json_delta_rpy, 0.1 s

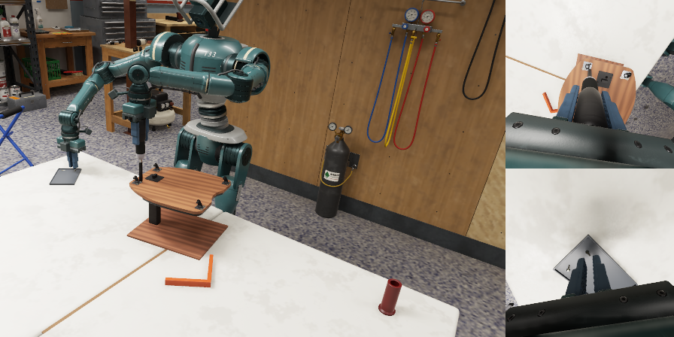R 420 -414 38, 0 0 -100, -18 98 0, 12. L 546 117 337, 1 0 -100, -99 -17 -1, 35. Base. Camera 1405 1003 808, -80 -44 -41, -52 85 10

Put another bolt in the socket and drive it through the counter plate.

{"right": {"position": {"x": 0.9, "y": 0.6, "z": -4.6}}, "left": {"grip": 0.19}}
